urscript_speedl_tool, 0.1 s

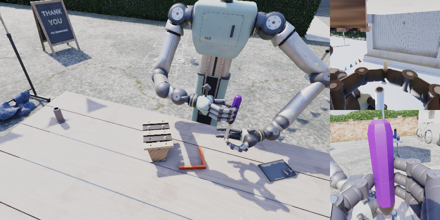R 288 479 622, 91 -1 -42, -42 -1 -91, 21, tips 0 -21 145, 23 18 146, 0 18 146, -23 18 146. L 305 662 615, -97 8 -24, 24 -6 -97, 0, tips 0 9 129, 23 -78 145, 0 -7 131, -23 -78 145. Base. Camera 807, 2 61 79, 100 -3 0

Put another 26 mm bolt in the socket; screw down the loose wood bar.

speedl(in_tool([-0.007, 0.000, -0.003, 0.00, 0.00, 0.00]), a=5) # right
rq_move(242) # right
set_thumb([0.000, 0.000, 0.000]) # right
set_index([0.000, 0.000, 0.000]) # right
set_middle([0.000, 0.000, 0.000]) # right
set_ring([0.000, 0.000, 0.000]) # right
speedl(in_tool([-0.012, -0.019, 0.015, 0.00, -0.20, -0.10]), a=5) # left
rq_move(254) # left
set_thumb([0.000, 0.000, 0.000]) # left
set_index([0.000, 0.000, 0.000]) # left
set_middle([0.000, 0.000, 0.000]) # left
set_ring([0.000, 0.000, 0.000]) # left
set_base([0.000, 0.000, 0.00])
